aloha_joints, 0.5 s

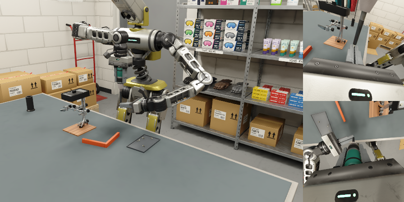R joints 100 -5 -94 81 -79 88 -94, 383 107 266, 1 -1 -100, 0 -100 1, 34. L joints 16 52 -42 96 -43 53 -99, 382 116 134, 8 -98 -18, -100 -8 0, 2. Torso joints 439. Base. Camera 1419 835 595, -83 -44 -33, -48 88 2
[0.282, 0.906, -0.730, 1.683, -0.746, 0.928, -1.728, 0.02, 1.753, -0.091, -1.632, 1.414, -1.387, 1.535, -1.644, 0.31, 0.439, 0.000, 0.000, 0.000]

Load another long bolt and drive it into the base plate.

[0.282, 0.905, -0.729, 1.685, -0.744, 0.928, -1.728, 0.00, 1.753, -0.076, -1.631, 1.437, -1.390, 1.527, -1.636, 0.00, 0.439, 0.000, 0.000, 0.000]
